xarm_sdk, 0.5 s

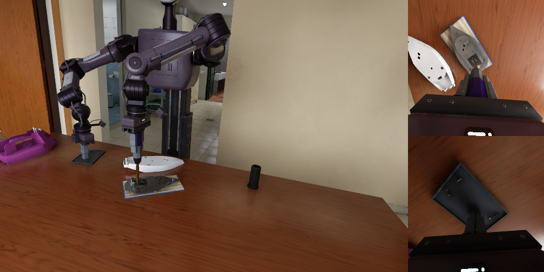R 388 -259 15, 1 0 -100, 42 91 0, 2. L 512 87 169, 0 0 -100, 100 -1 0, 29. Base. Camera 1191 495 493, -92 -22 -32, -26 96 8
right.set_servo_cartesian([387.6, -259.4, 15.1, -180.0, 0.3, 155.4])
right.set_gripper_position(13)
left.set_servo_cartesian([512.5, 87.3, 168.6, 180.0, 0.2, 89.2])
left.set_gripper_position(224)
base.move(0.0, 0.0, 0.0)

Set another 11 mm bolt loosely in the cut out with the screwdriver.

right.set_servo_cartesian([387.6, -259.7, 21.1, -179.9, 0.3, 155.4])
right.set_gripper_position(0)
left.set_servo_cartesian([512.7, 87.5, 166.3, 180.0, 0.2, 89.1])
left.set_gripper_position(1)
